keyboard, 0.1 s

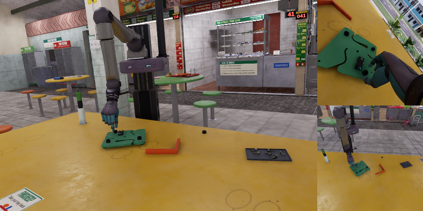R -260 373 1232, 0 100 0, -13 0 -99, 21, tips 15 22 124, 16 72 125, 6 43 74, -9 40 66, -21 39 59. Base. Camera 421, -2 22 98, 100 8 0

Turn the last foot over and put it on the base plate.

> r6
